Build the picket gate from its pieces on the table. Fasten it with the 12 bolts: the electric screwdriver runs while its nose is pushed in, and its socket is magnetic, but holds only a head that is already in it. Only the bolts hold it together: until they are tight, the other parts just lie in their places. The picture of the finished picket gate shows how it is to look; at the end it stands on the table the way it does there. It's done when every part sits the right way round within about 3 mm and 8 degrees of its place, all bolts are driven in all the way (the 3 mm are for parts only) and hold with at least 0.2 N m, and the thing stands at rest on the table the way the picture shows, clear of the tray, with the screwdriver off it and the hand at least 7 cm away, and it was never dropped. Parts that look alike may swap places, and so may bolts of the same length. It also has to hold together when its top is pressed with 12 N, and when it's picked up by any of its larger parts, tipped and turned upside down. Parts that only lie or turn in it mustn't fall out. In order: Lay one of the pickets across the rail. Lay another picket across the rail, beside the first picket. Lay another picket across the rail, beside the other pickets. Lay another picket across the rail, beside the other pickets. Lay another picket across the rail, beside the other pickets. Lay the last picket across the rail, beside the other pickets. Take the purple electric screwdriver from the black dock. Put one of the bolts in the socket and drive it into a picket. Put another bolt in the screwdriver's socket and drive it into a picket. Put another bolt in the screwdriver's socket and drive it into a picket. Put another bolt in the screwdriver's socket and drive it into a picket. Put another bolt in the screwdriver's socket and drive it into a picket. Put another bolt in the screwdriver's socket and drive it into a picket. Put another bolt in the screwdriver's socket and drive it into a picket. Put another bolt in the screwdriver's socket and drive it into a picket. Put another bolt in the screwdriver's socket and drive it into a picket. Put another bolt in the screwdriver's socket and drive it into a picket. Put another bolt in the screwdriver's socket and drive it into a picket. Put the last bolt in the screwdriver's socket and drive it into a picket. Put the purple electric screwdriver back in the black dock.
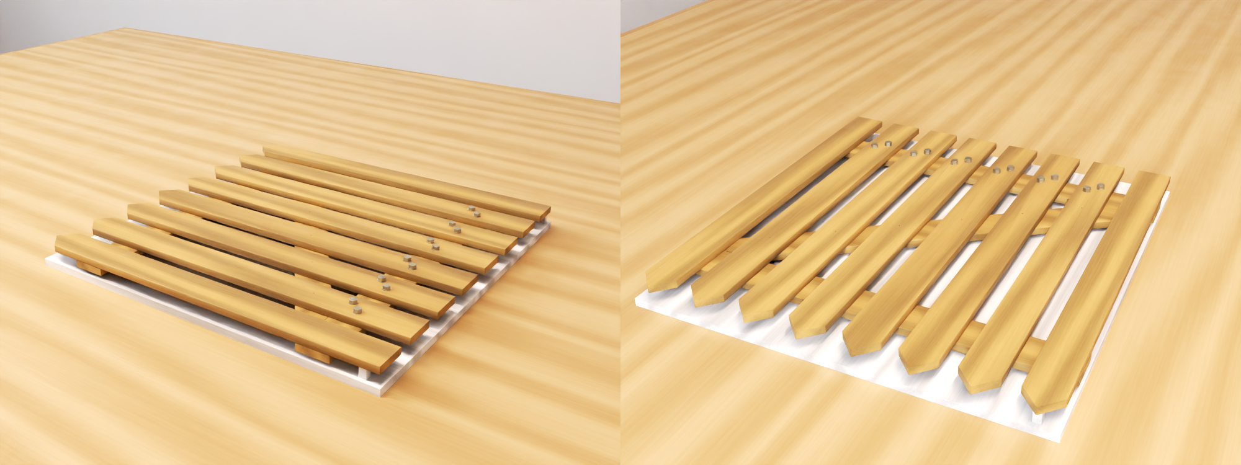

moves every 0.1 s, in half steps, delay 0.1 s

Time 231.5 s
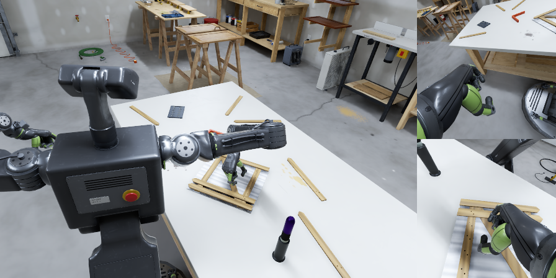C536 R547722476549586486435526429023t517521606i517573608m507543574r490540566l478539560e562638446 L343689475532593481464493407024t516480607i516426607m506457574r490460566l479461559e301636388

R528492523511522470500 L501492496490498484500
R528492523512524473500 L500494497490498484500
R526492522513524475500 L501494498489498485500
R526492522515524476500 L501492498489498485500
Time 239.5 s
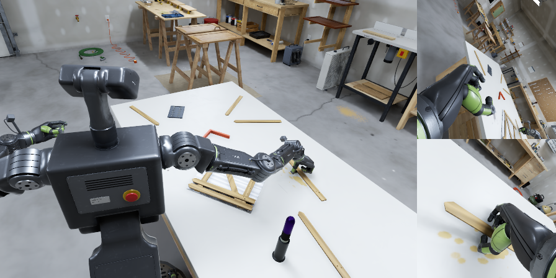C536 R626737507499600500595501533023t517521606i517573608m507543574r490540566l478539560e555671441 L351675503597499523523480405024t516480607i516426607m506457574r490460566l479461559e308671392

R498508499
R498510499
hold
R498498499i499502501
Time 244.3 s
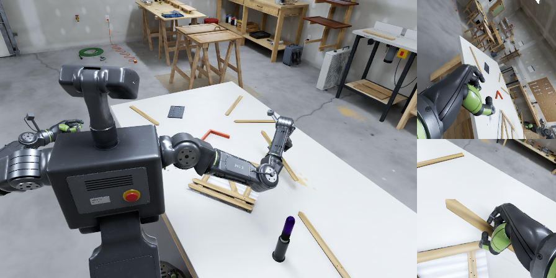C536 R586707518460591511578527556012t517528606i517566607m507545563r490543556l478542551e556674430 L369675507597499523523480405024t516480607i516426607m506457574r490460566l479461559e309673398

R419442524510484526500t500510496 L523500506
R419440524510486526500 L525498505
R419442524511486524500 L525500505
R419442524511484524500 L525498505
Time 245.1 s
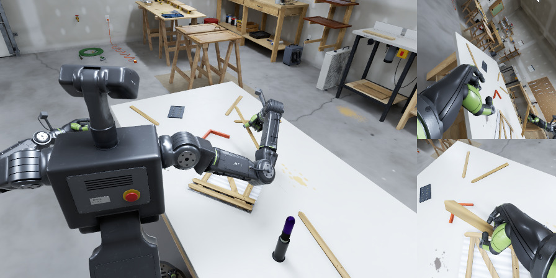C536 R548681529427568511549541577012t517529606i517566607m507545563r490543556l478542551e555674438 L381675511597500523523480405024t516480607i516426607m506457574r490460566l479461559e310672406

R417444522509486523500 L525498505
R419446524509486523500 L523498503
R419446524511484524500 L522498502
R419444524511484524500 L522498502
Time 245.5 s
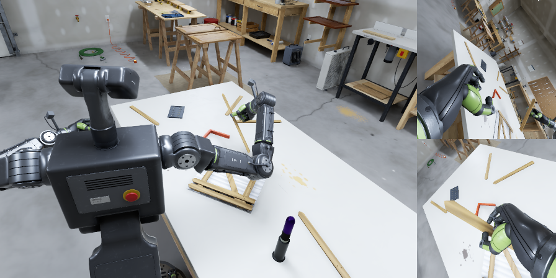C536 R532671533417555507535543583012t517529606i517566607m507545563r490543556l478542551e554673443 L386675512597499523523480405024t516480607i516426607m506457574r490460566l479461559e310670409

R419444524511486524500 L519498502
R420446525511488524500 L516498503
R420448525511486524500 L514498501
R421446523511486524500 L514498501
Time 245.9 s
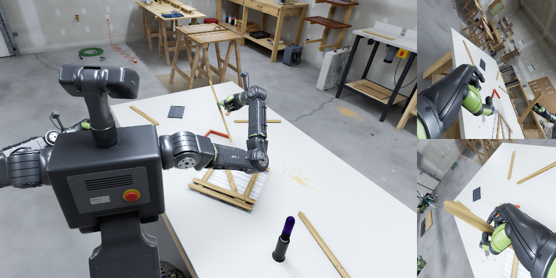C536 R514659539408539501518541589012t517529606i517566607m507545563r490543556l478542551e551672450 L390675513597499523523480405024t516480607i516426607m506457574r490460566l479461559e309666414

R420446522511486524500 L513498500
R416444524511486524500 L513498500
R416444524511486524500 L512498502
R414442523511486524500 L514498501
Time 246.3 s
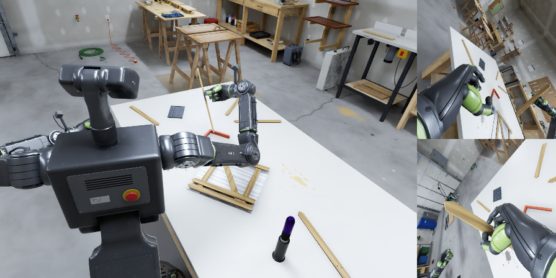C536 R497647544403523493501536593012t517529606i517566607m507545563r490543556l478542551e545673461 L393675514597499523523480405024t516480607i516426607m506457574r490460566l479461559e309661418

R415444521511486524500 L514498501
R417446522511488524500 L517496501
R418448521509488523500 L522496502
R423450522509488520500 L522498502
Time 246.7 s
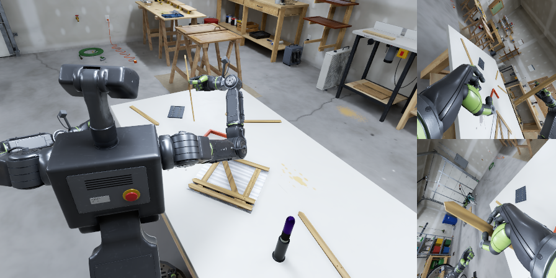C536 R476634549402504482484527595012t517529606i517566607m507545563r490543556l478542551e531675475 L398675515597499524523480405024t516480607i516426607m506457574r490460566l479461559e309655424

R434456518509488518500 L519500502
R451468512507492514500 L513498500
R472480506504496508500 L508496499
hold
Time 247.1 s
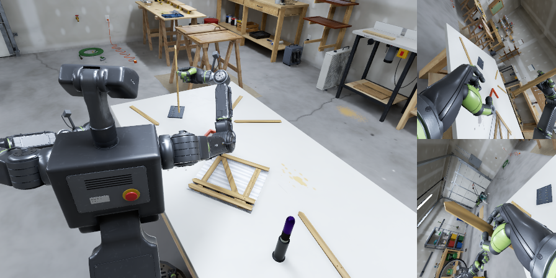C536 R466627552403495476475520595012t517529606i517566607m507545563r490543556l478542551e523674481 L400675516597500524523480405024t516480607i516426607m506457574r490460566l479461559e310653427

hold
hold
R500498497
L500498497500498500500
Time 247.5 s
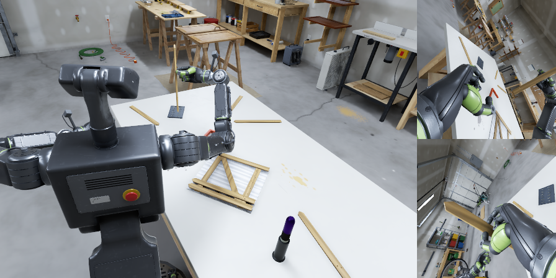C536 R466626552403495476475520595012t517529606i517566607m507545563r490543556l478542551e522674481 L401675516597500523523480405024t516480607i516426607m506457574r490460566l479461559e310653427

B500500497
B501501491
B502503484
B502504478
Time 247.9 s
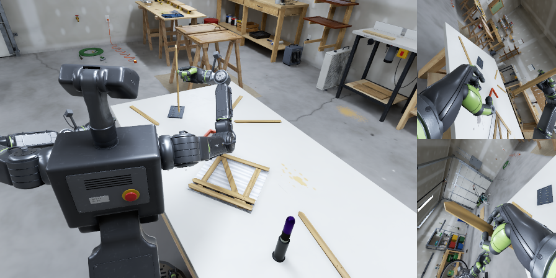C536 R468626552403495477477520595012t517529606i517566607m507545563r490543556l478542551e523674480 L403675516597500523522480405024t516480607i516426607m506457574r490460566l479461559e310652429

B502504471
B503505464
B504507458
B505507452
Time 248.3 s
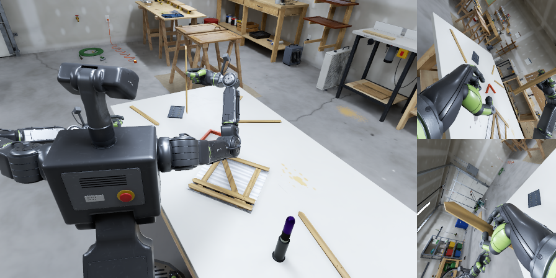C536 R480626549401495487486520597012t517529606i517566607m507545563r490543556l478542551e527674473 L412675519599500513513480403024t516480607i516426607m506457574r490460566l479461559e312652440

B506508446
B506509441
B506510437
B507510432
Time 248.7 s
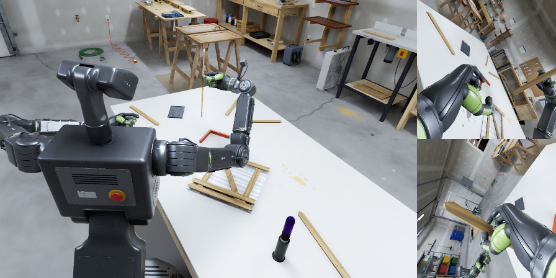C536 R500627541400495503502520598012t517529606i517566607m507545563r490543556l478542551e534674460 L428675524600500497497480402024t516480607i516426607m506457574r490460566l479461559e316652461

B507510428
B507511425
B508512421
L498498499 B508512419
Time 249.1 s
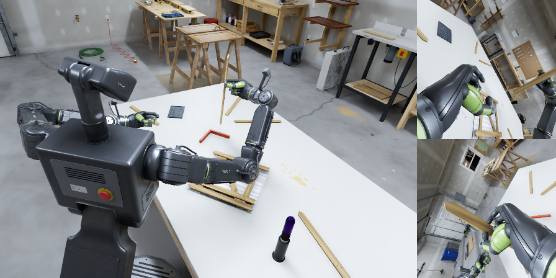C536 R528626523404495528526520594012t517529606i517566607m507545563r490543556l478542551e541674434 L454675524596500472473480406024t516480607i516426607m506457574r490460566l479461559e331652494

B509512417
B509512416
B509513414
B508513414
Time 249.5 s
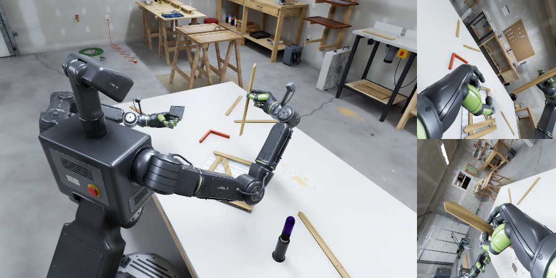C536 R548626502412495548546520586011t517529606i517566607m507545563r490543556l478542551e542674415 L476675519588500452453480414024t516480607i516426607m506457574r490460566l479461559e347652513

B508512415
B509512416
B509512416
B508512419
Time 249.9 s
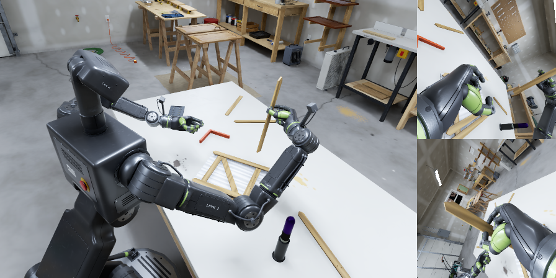C536 R567626469430495571569520570011t517529606i517566607m507545563r490543556l478542551e535674384 L502675506571500429431480431024t516480607i516426607m506457574r490460566l479461559e381652539

B508512421
B508511424
B507510428
B506510432
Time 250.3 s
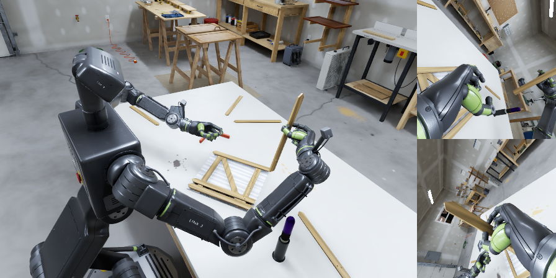C536 R574626440448495585583520552011t517529606i517566607m507545563r490543556l478542551e524674364 L520675490553500415417480449024t516480607i516426607m506457574r490460566l479461559e409652550

B506510436
B506509441
B506508446
B505507452
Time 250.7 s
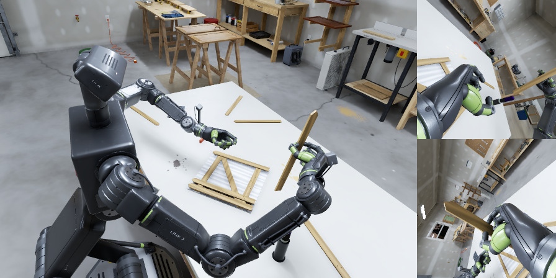C536 R575626416464495593591520537011t517529606i517566607m507545563r490543556l478542551e512674351 L531675475536500407409480464024t516480607i516426607m506457574r490460566l479461559e433652554

B504506458
B503505464
B503505470
Rt502509496 B502504478
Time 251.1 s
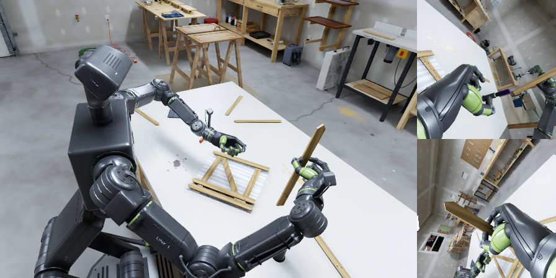C536 R574626402473495596594520527011t517529606i517566607m507545563r490543556l478542551e505674345 L536675466527500404406480474024t516480607i516426607m506457574r490460566l479461559e445652554

B501503484
B501501491
hold
Rt500509496
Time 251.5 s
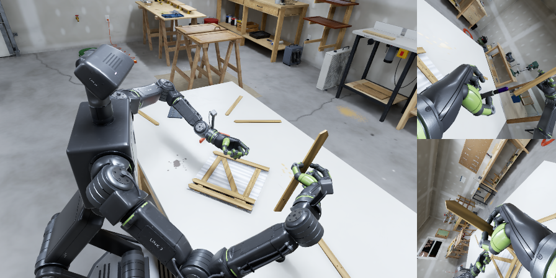C536 R573626397477495597595520523011t518529606i517566607m507545563r490543556l478542551e501674342 L538675462523500403405480478024t516480607i516426607m506457574r490460566l479461559e451652554

hold
hold
hold
hold
hold
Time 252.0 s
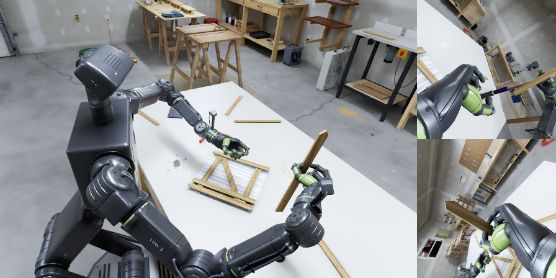C536 R573626397477495597595520523011t517529606i517566607m507545563r490543556l478542551e501674342 L538675462523500403405480478024t516480607i516426607m506457574r490460566l479461559e451652554

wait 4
R496500505
R490506515
R480516530
R471530551
R464538566
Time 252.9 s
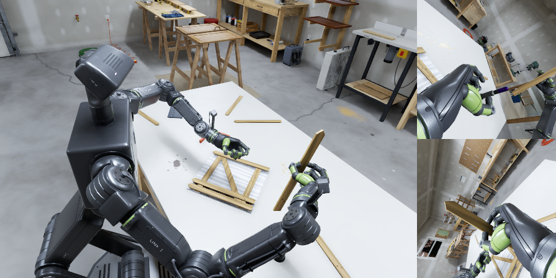C536 R571629401477495597595520523011t517529606i517566607m507545563r490543556l478542551e499678343 L538675462523500403405480478024t516480607i516426607m506457574r490460566l479461559e451652554

R458544577
R457546581
R457546581
R454546581
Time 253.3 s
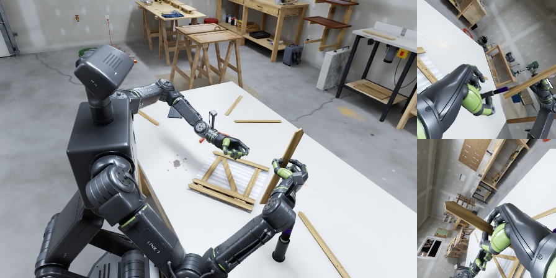C536 R564638416477495597595520523011t517529606i517566607m507545563r490543556l478542551e495686346 L538675462523500403405480478024t516480607i516426607m506457574r490460566l479461559e451652554

R453548580
R455548580
R458548579500498500500
R458548579
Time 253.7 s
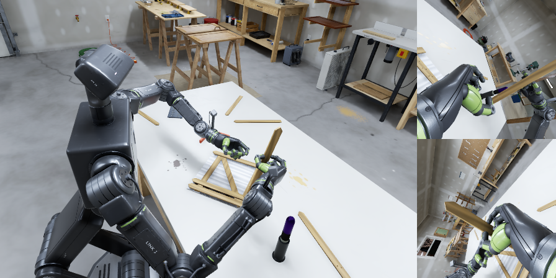C536 R554649433477495597595520523011t517529606i517566607m507545563r490543556l478542551e489695352 L538675462523500403405480478024t516480607i516426607m506457574r490460566l479461559e452652554

R455548580
R457548578
R459546575
R464540566
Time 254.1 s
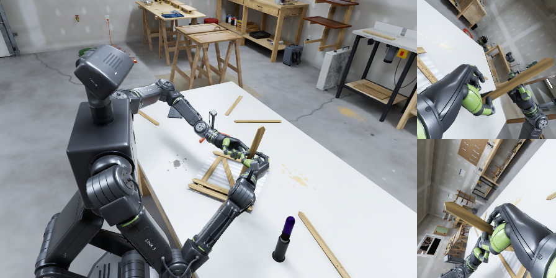C536 R544661452476495597595520524011t517529606i517566607m507545563r490543556l478542551e481704362 L538675462523500403405480478024t516480607i516426607m506457574r490460566l479461559e452652554

R474528548
R482518529
R491506511
Ri502491496
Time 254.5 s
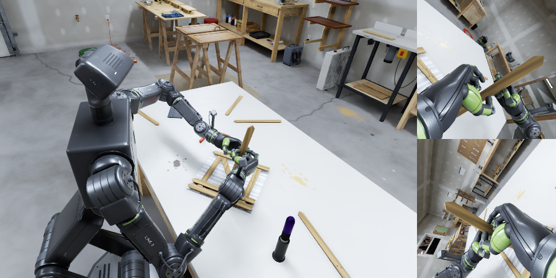C536 R539666461477495597595520524011t517529606i517566607m507545563r490543556l478542551e478706367 L538675462523499403405480478024t516480607i516426607m506457574r490460566l479461559e452652554

hold
hold
hold
hold
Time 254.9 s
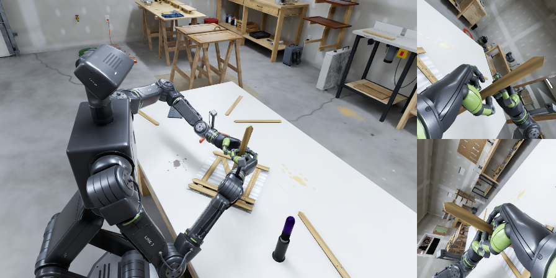C536 R539667462477495597595520524011t517529606i518566607m507545563r490543556l478542551e478707367 L538675462523500403405480478024t516480607i516426607m506457574r490460566l479461559e452652554

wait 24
L501496493498498499500
L501496486497496497500
L502496478497496497500
L503496477
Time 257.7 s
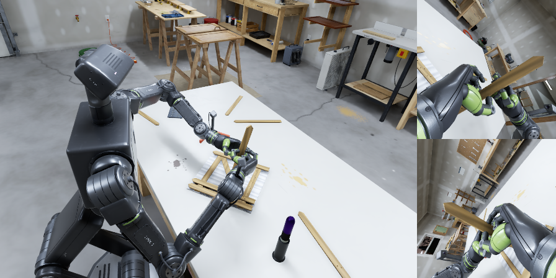C536 R539667462477495597595520524011t517529606i518566607m507545563r490543556l478542551e478707367 L538675461525498403405480476024t516480607i516426607m506457574r490460566l479461559e453652553

L504496480
L501498486
L500498490
hold
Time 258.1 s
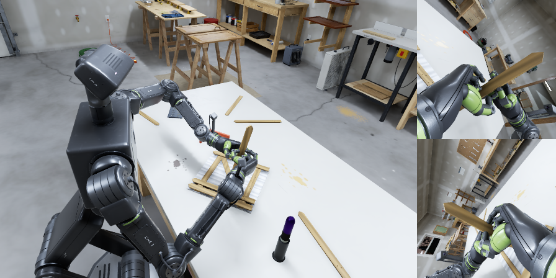C536 R539667462477495597595520524011t517529606i518566607m507545563r490543556l478542551e478707367 L539675457525497403405481476024t516480607i516426607m506457574r490460566l479461559e457651551

hold
Li500501500
Lt501489500i501511501
Lt500498500i500502500
Lt500494498i501505498m500500497r500500497l500500498
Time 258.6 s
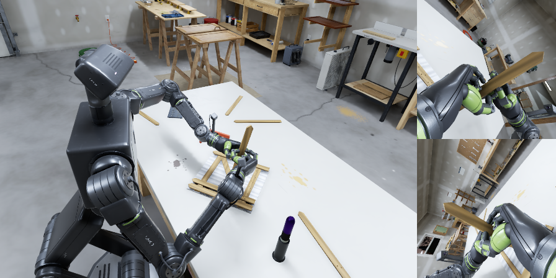C536 R539667462477495597595520524011t517529606i518566607m507545563r490543556l478542551e478707367 L539675457525497403405481476016t517476607i517432608m506457574r490460566l479461559e457651551

Lt501492497i502507496l500500497
Lt501491497m500500497r500500497l501500497
Li501506498m500500497r500500497l501499497
Rt502509497i501491496 Lt501493498i501507498m500500497r500500497
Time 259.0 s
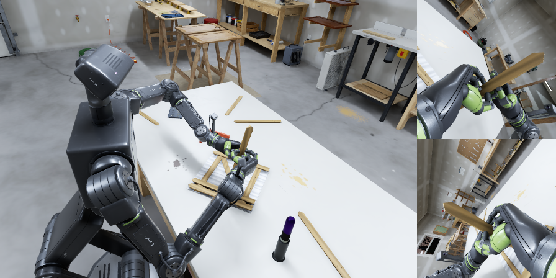C536 R539667462477495597595520524011t517529606i518566607m507545563r490543556l478542551e478707367 L539675457525497403405480476011t517471605i518434606m506456570r490460562l480461556e457651551

Lm500500497r500500497l500500498
Lt501492498i501508498m500500497r500500497l500500498
Lm500500497l500500498
Lm500500497r500499498l500499498
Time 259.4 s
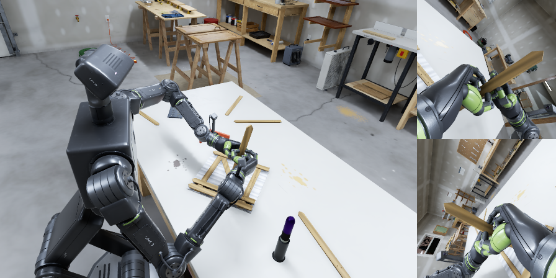C536 R539667462477495597595520524011t517529606i518566607m507545563r490543556l478542551e478707367 L539675457525497403405480476011t517471606i518435607m506456566r490460559l479460553e457651551

Lm500500497
Lm500499498r499499498
Lr499499499l500499499
Lm500499499
Lr500498499l500499499
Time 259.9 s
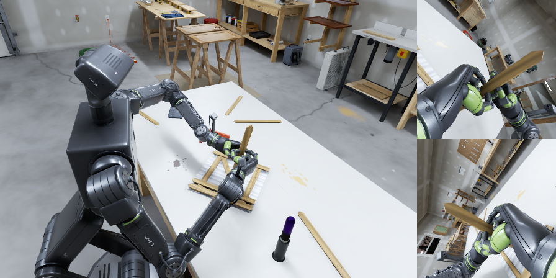C536 R539667462476495597595520524011t517529606i518566607m507545563r490543556l478542551e478707367 L539675457525497403405480476011t517472606i518435607m506455562r490457556l478458551e457651551

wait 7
Rt501508497i501492497
Rt500504499i500496499
Rt500499500i500501500 Li501508497
Rt500497501i500503500
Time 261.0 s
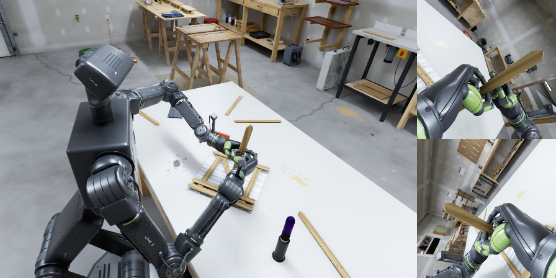C536 R539667462476495597595520524011t517529606i518566608m507545563r490543556l478542551e478707367 L539675457525497403405480476011t517471606i518435607m506455562r490457556l478458551e457651551

Rt500495501i500505500
Rt499490500i499509500m500499504r500498502l500499501
R498498499i499507500m500498507r500498506l500498505
Ri499504500m500498507r500500505l500499504
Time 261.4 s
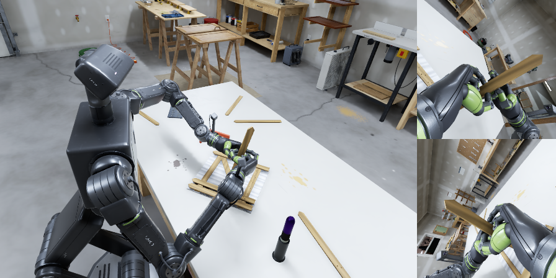C536 R539667462476495597595520524022t516522607i517573608m507544565r490541557l478541552e478707367 L539675457525497403405481476011t517471606i518435607m506455562r490457556l478458551e457651551

Rm500500506r500499503l501498504
R498498496m500501504r500500502l501498503
R500498490m500501503r500500502l501499503 L497498500
R504500473r500500502l500500502 L496498505501500498500
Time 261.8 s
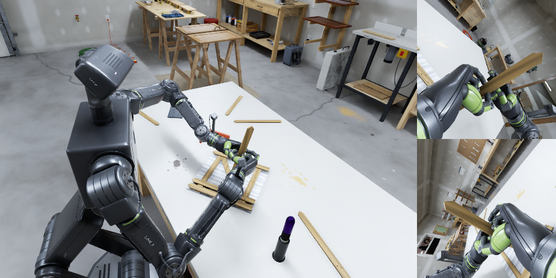C536 R539667461476495597595520524026t516519607i516575608m507544573r490541562l479539557e478707367 L539675457525497403405481476011t517471606i518435607m506455562r490457556l478458551e457651551

R508502452500500497500i500499500r500499504l500500502 L494498511504502498500
R507502444497498495500r500500502 L494502513508504496500
R505502447492494491500r500500502l500500501 L494508513516508493500
R503502456487492487500 L495512512526512490500
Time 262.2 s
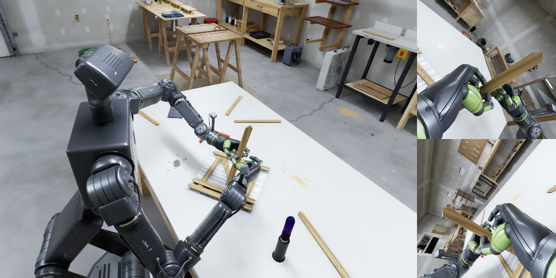C536 R541668452475497597595518525025t516519607i517575608m507544574r490540565l479539560e477705360 L539675459523501403404484477011t517471606i518435607m506455562r490457556l478458551e455651552

R500502469483492483500 L495514509530514488500
R497504475481490482500 L496514507531514487500
R495504478481490482500 L495516506531516487500
R496504476481490482500 L495516506531518487500
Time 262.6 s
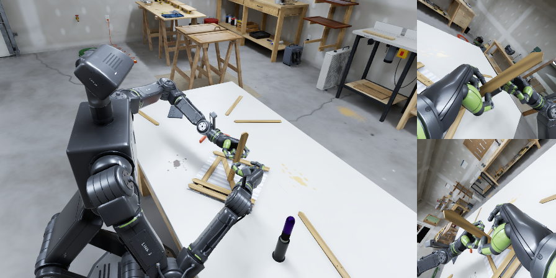C536 R541670445470513594595510529025t516519607i517575608m507544574r490540566l479539560e480701351 L538680462514521403401496485011t517471606i518435607m506455562r490457556l478458551e453650554

R495504478484490482500 L495516506531518487500
R495504478484488482500 L496516507531518487500t500492497
R496502476484488482500 L496516505530520486500
R496504476481488482500 L495518503530522486500
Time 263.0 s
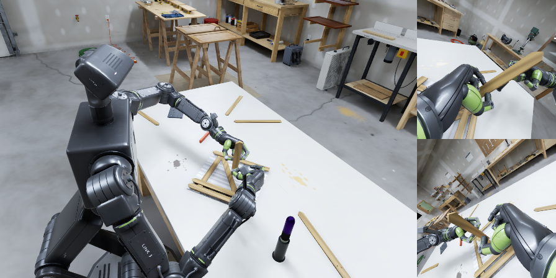C536 R540671440465529589593501536025t516519607i517575608m507544574r490540566l479539560e483697346 L537684463504543410400508500011t517471606i518435607m506455562r490457556l478458551e451656553

R495504478483488483500 L495518503528522484500
R493504476484488482500 L496518505527522486500
R495504475484488482500 L493518505527522486500
R496504476484488482500 L493518505527524486500
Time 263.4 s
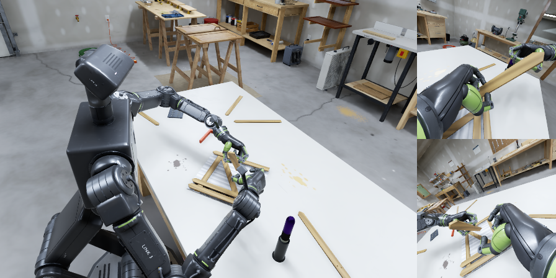C536 R539674434463546580589493545025t516519607i517575608m507544574r490540566l479539560e485692341 L535690465494563422404517521011t517471606i518435607m506455562r490457556l478458551e453660551

R495504478484486482500 L495518503525526485500
R493504476484484485500 L496518505524526486500
R495506475484486485500 L495520506524526486500
R496506476486486483500 L496518505523526485500
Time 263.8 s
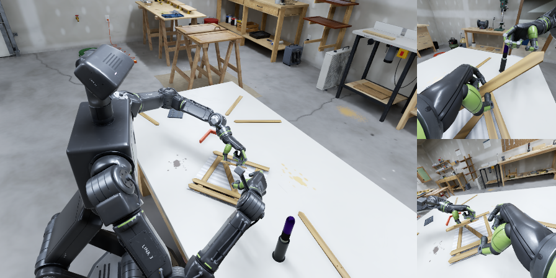C536 R539675429461558571583489554025t516519607i517575608m507544574r490540566l479539560e487689338 L535695466488575435411521540011t517471606i518435607m506455562r490457556l478458551e455661550

R493506476486484483500 L493520505523528485500
R493504476486484483500 L493520505521530487500e520496488
R493504476486484483500 L493520505520530485500
R493506476486484483500 L493522505520530485500
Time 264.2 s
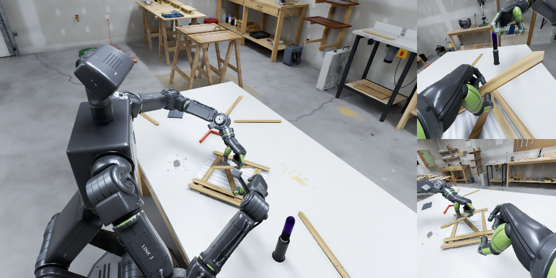C536 R538677424462570560575485565025t516519607i517575608m507544574r490540566l479539560e488685336 L534700468485586451424521561011t517471606i518435607m506455562r490457556l478458551e458661547

R493506476486484483500 L493522505517530486500
R495506478486482483500 L492522506516532487500
R493506476487482484500 L492522506516534487500
R493506476487482484500 L492522506514534486500
